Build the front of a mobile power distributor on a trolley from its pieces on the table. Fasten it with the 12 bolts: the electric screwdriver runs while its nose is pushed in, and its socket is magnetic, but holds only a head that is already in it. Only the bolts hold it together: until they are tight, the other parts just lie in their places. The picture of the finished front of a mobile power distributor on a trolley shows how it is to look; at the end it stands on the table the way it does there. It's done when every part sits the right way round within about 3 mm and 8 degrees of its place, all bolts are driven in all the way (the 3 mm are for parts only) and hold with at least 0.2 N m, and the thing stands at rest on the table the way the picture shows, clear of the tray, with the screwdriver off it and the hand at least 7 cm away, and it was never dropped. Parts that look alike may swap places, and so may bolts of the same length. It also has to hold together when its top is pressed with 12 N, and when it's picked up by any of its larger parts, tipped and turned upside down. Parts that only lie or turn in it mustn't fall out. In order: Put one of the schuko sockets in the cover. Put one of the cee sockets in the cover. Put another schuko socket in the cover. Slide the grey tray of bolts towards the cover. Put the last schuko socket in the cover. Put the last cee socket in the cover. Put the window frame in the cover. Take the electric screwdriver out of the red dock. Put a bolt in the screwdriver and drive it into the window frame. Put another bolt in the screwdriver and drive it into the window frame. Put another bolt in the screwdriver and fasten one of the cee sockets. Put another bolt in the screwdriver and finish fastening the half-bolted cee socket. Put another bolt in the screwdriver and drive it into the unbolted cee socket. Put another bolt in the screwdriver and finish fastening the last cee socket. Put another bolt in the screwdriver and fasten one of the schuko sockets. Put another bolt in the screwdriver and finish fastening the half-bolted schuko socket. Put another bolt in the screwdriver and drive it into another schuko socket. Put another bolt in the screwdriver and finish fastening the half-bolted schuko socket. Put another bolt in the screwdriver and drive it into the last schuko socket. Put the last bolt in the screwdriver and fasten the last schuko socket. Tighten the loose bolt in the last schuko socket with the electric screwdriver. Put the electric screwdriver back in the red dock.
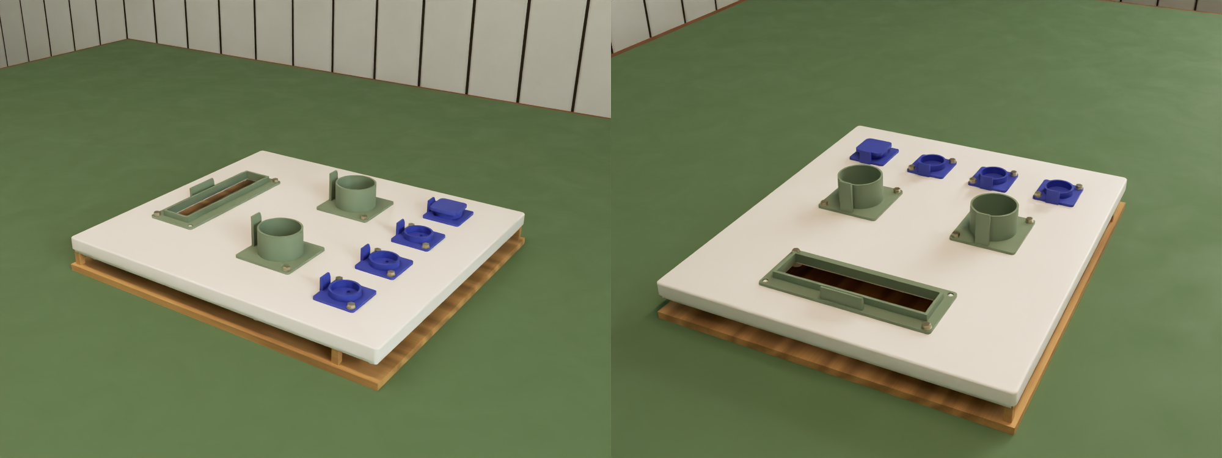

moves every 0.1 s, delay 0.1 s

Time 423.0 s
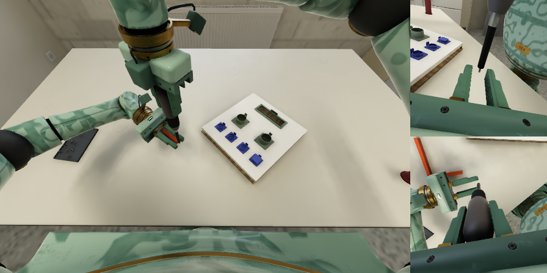C558 R477564309500600499581500442034e550510306 L477605308581517443443500418021e391568286 E500558

R507493501
R515492504
R525493507e523500501
R535496509 L500499501
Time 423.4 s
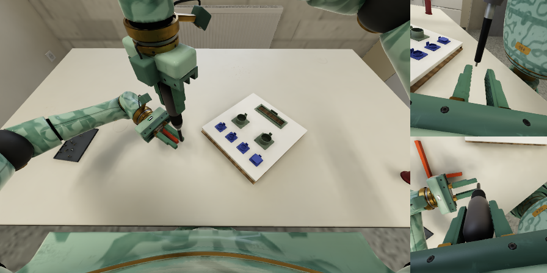C558 R482562310500600499581500442034e557509306 L477605308581517443443500418021e392568286 E500558

R544500511 L498499503500500501500
R549503513 L501499504501499503493
R550504515 L509499504501497505500
R551504515 L521501502502495508500
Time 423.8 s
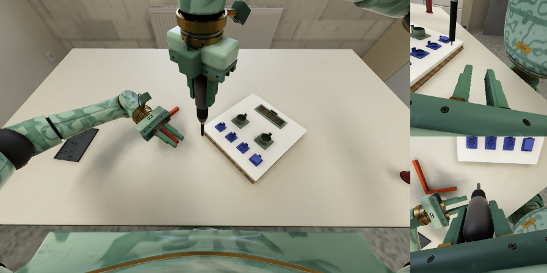C558 R501563316499600499581500442034e576511304 L477605309581519444444499417014e392567287 E500558

R552504514 L534503499502493511500
R552502514 L542503496502492513500e508496510
R551501514 L546502494503491513500
R550500514 L547502494504489513500
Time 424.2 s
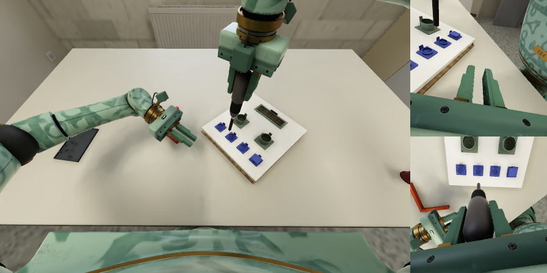C558 R523565322499600499581500442034e594512297 L491606309581534453453492412014e396565291 E500558

R551498514 L548501494503488512500
R551498513 L548501494503488512500
R551500513 L548502495504488512500
R550503514 L548502496504487511500
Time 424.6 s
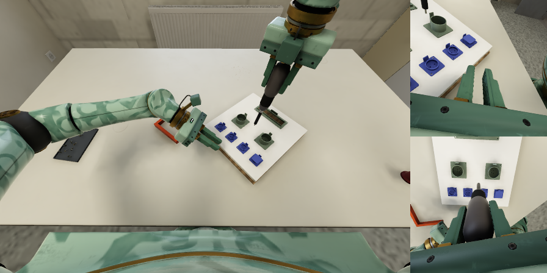C558 R544565328499600499581500442034e608513288 L512607306580551469470489405014e406561299 E500558

R549506514 L548502496504487510500
R546511513 L547502495504487509500
R540516511 L547503494504486509500
R531518509 L546505495505486508500
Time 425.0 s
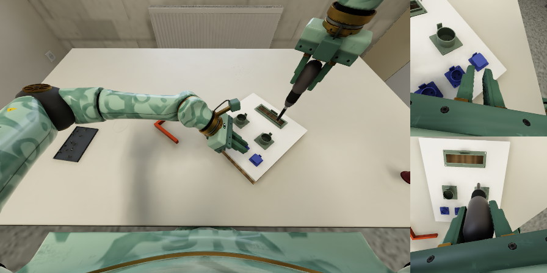C558 R565570334499600499581500442034e616516280 L532608304576564486489491401014e426552307 E500558

R520518506 L545507495505486507500
R511517503 L540510496505487506500
R504514501 L533513497504488505500
R500508500 L524515498503491503500
